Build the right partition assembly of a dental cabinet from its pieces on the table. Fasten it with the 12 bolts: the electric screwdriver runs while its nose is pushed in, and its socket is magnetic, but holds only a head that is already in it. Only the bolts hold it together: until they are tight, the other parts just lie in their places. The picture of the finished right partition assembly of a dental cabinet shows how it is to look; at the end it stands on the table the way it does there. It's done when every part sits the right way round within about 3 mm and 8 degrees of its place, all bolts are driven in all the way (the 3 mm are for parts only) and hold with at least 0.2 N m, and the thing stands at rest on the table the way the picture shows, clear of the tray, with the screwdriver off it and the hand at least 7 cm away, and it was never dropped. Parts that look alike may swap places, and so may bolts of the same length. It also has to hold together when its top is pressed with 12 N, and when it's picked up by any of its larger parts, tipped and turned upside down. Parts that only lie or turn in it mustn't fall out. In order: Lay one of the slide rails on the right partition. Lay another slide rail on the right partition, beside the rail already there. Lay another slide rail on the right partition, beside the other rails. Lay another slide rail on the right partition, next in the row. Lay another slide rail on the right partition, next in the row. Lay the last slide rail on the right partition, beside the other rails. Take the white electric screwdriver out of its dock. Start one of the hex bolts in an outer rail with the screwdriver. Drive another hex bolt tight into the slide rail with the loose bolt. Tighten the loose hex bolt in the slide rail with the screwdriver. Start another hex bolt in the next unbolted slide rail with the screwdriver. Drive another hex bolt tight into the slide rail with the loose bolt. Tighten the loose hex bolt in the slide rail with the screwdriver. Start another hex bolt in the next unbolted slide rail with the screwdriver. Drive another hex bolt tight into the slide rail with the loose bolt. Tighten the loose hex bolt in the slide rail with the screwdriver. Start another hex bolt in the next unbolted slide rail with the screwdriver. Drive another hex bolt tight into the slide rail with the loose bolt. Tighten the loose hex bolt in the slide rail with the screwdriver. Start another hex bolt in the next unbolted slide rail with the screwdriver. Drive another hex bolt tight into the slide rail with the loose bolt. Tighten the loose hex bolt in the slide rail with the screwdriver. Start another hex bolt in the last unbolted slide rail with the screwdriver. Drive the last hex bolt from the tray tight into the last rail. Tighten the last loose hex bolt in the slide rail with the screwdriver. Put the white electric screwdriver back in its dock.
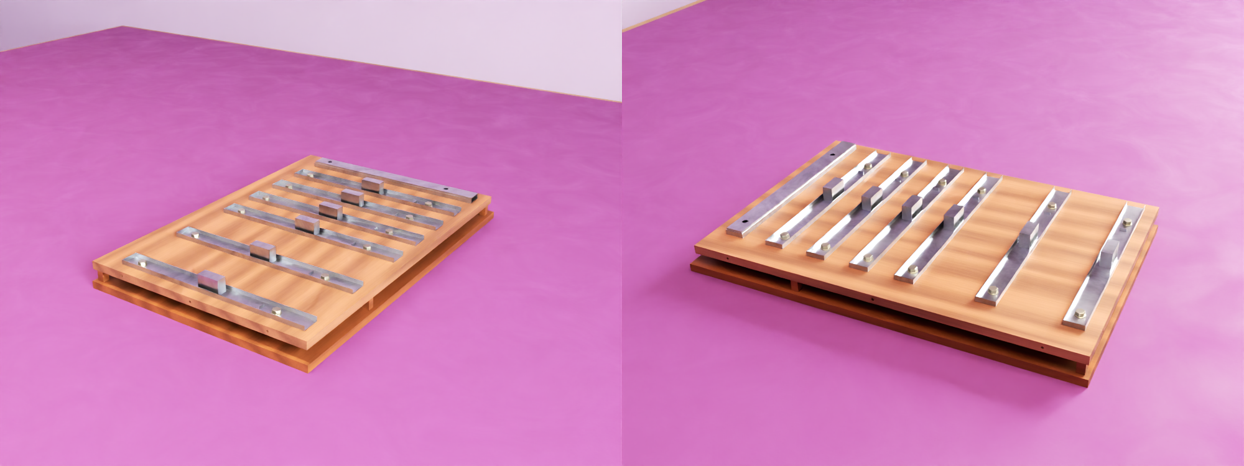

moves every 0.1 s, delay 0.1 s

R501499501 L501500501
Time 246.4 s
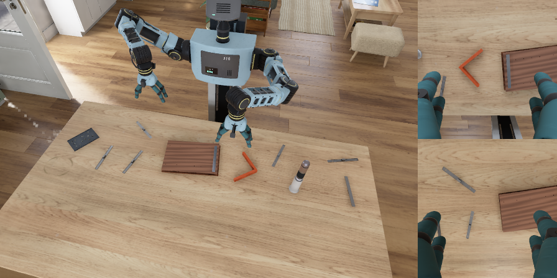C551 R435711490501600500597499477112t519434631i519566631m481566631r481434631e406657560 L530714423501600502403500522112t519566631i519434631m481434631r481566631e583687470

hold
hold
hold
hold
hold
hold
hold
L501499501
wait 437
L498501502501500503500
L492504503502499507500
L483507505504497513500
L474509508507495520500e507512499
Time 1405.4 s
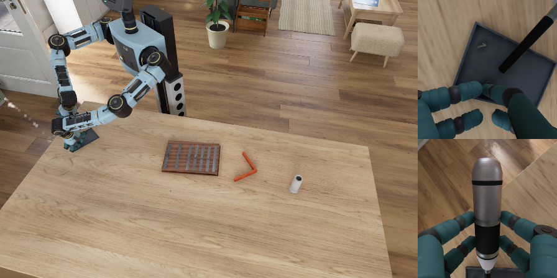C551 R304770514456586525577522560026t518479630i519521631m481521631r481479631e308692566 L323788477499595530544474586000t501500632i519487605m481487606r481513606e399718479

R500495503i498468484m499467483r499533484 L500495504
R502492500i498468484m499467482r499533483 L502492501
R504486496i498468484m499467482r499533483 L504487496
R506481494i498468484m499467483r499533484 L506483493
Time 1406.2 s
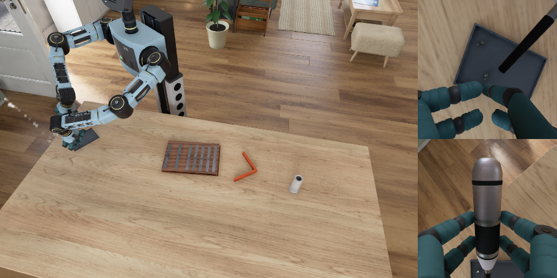C551 R304764512456586525577522560026t518479630i519521631m481521631r481479631e308690566 L324782476498595530544474586000t501500632i519487605m481487606r481513606e401717476

Ri498468484m498467483r498533484
Ri498468484m498467483r498533484
Ri498468484m498467483r498533484
Ri498468484m498467483r498533484
Ri498468484m498467483r498533484
Ri498468484m498467483r498533484
Ri498468484m498467483r498533483
Ri498468484m498467483r498533483
Ri498468484m498467483r498533483
Ri498468484m498467483r498533484
R499501499500497501500i498468484m498467483r498533484 L503503502
R496504495500493501500i498468484m498467483r498533483 L504509502
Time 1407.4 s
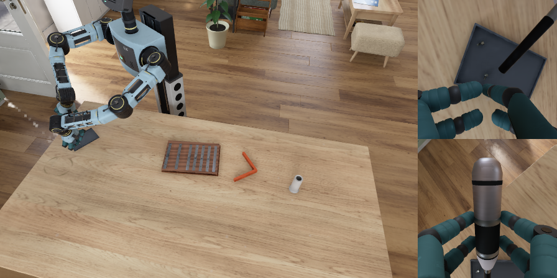C551 R304764512456586525577522560026t518479630i519521631m481521631r481479631e308690566 L324782476499595530544474586000t501500632i519487605m481487606r481513606e401716476

R491508490500488500500i498468484m498467483r498533483 L505513502
R487511485499483500500i498468484m498467483r498533483 L504513502
R485513485499482500500i498468484m498467483r498533483 L503511502
R486512486499483500500i498468484m498467483r498533483 L502509501
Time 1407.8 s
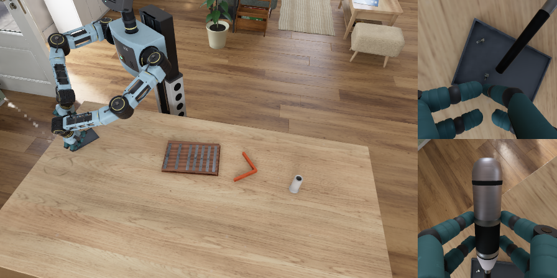C551 R302767509453586520569522569026t518479630i519521631m481521631r481479631e308691566 L325786476499595530544474586000t501500632i519487605m481487606r481513606e402718476

R490511489500487501500i498468484m498467483r498533483e502504497 L501507501
R496511493i498468484m498467483r498533483 L501505501
R500510497499496500500i498468484m498467483r498533483 L502503501
R502507499499498500500i498468484m498467483r498533483 L502502501
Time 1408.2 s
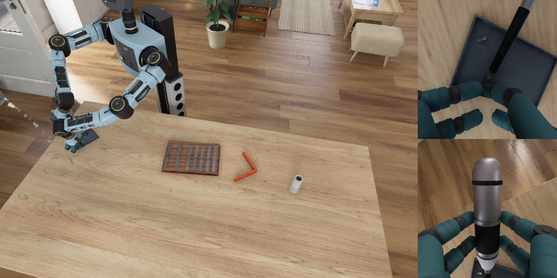C551 R297771505450586512558522579026t518479630i519521631m481521631r481479631e309693565 L325789476499595530544474586000t501500632i519487605m481487606r481513606e401719477

R502505500i498468484m498467483r498533483 L502502501
R501503501i498468484m498467483r498533483 L501503501
R501502501i498468484m498467483r498533483
Ri498468484m498467483r498533483
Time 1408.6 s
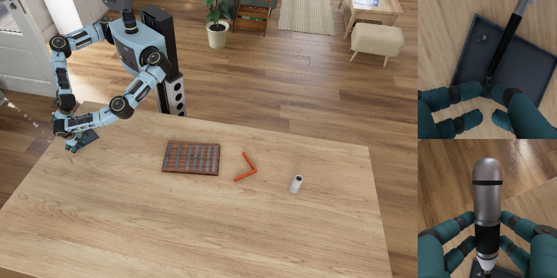C551 R298774504450586511556523579026t518479630i519521631m481521631r481479630e309694565 L325789476498595530544474586000t501500632i519487605m481487606r481513606e401719478

Ri498468484m498467483r498533483
Ri498468484m498467483r498533483
Ri498468484m498467483r498533483
Ri498468484m498467483r498533483 Lt500499500
Ri498468484m498467483r498533483
Ri498468484m498467483r498533483
Rt501520492i498468484m498467483r498533483
Ri498468484m498467483r498533483
Ri498468484m498467483r498533483
Ri498468484m498467483r498533483 L502504501499500500500
R501499500i498468484m498467483r498533483
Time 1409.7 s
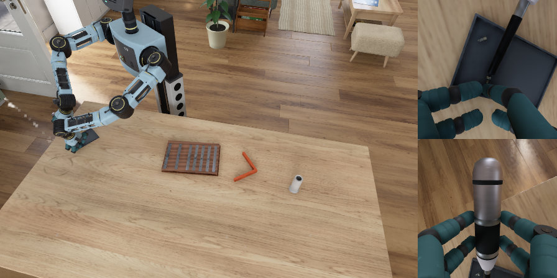C551 R298774504451586510556523579026t519479630i519521631m481521631r481479630e309694565 L325789476498595530544474586000t501500633i519487605m481487606r481513606e401719478

R501499499i498468484m498467483r498533483 Lt501499499
Ri498468484m498467483r498533483
R500499499i498468484m498467483r498533483
Ri498468484m498467483r498533483
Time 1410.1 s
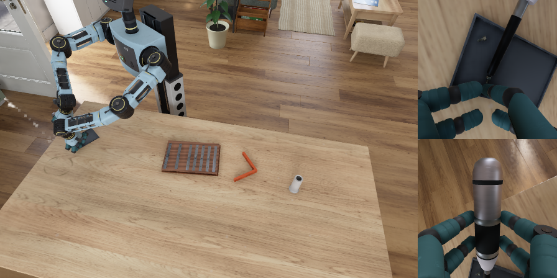C551 R298774504451586510556523579026t519479630i519521631m481521631r481479631e309694565 L325789476498596529544474586000t501500632i519487605m481487606r481513606e401719478

Ri498468484m499467483r499533483 Lt500498499
Ri499468484m499467483r499533483 Lt500497499
Ri499468484m499467483r499533483
Ri499468484m499467483r499533483
Ri499468484m499467483r499533483
Ri499468484m499467483r499533483 L501503500
Ri499468484m499467483r499533483
Ri499468484m499467483r499533483 Lt500497499
Ri499468484m499467483r499533483
R501499500i499468484m499467483r499533483
R502499499i499468484m499467483r499533483
R503499499i499468484m499467483r499533483
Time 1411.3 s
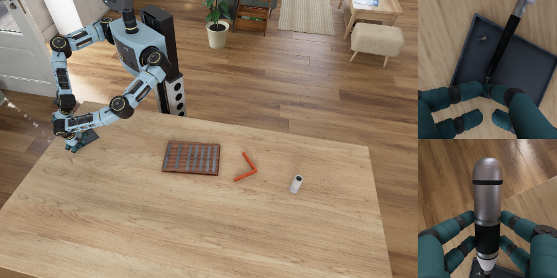C551 R298774504451586510556523579026t519479630i519521631m481521631r481479631e309694565 L325789476498596529544474586000t501500632i519487605m481487606r481513606e401719478

R503499498i499468484m499467483r499533483
R503500498i499468484m499467483r499533483
Ri499468484m499467483r499533483 Lt500496500
R503500499i499468484m499467483r499533483
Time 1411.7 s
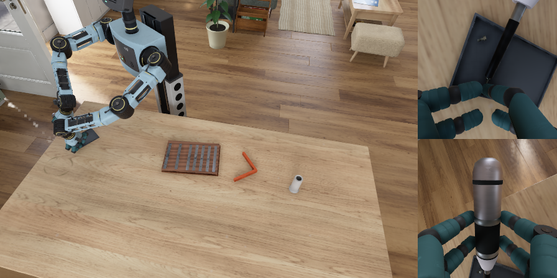C551 R298774503451586510556523579026t519479630i519521631m481521631r481479631e310695564 L325789476498596529544474586000t501500632i519487605m481487606r481513606e401719478

R503499499t499520492i499468484m499467483r499533483
R503499498i499468484m499467483r499533483 Lt500496499
Ri499468484m499467483r499533483 Lt500497499
Rt500520492i499468484m499467483r499533483 Lt500494497
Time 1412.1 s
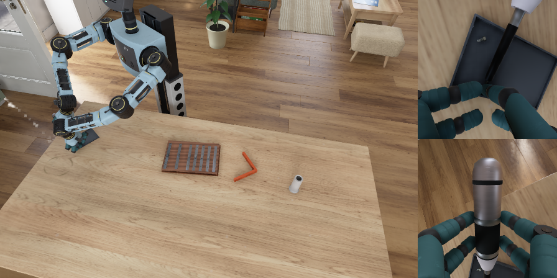C551 R299774503451586510556523579026t519479630i519521631m481521631r481479630e310695564 L325789476498596530544474586000t501499633i519487605m481487606r481513606e401719478

R501499500i499468484m499467483r499533483 Lt501494497
R500498501i499468484m499467483r499533483
R499496501i499468484m499467483r499533483 L501503500t501497499
R498494502i499468484m499467483r499533483 L501500500t501499499
R497492503i499468484m499467483r499533483 L501496500t501500500
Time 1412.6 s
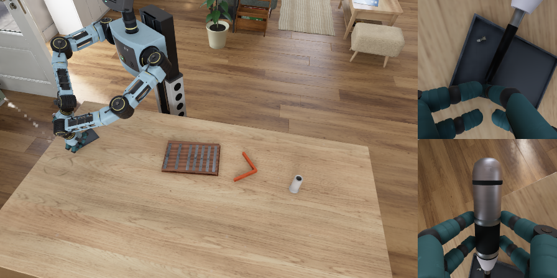C551 R299774503451586510556523579026t519479630i519521631m481521631r481479630e310695564 L325789476498596530544474586000t501497632i519487605m481487606r481513606e401719478

R497489504i499468484m499467483r499533483 L501493500
R498487504i499468484m499467483r499533483 L501490500t500502501
Ri499468484m499467483r499533483 L501491501t499503501
R501493502i499468484m499467483r499533483
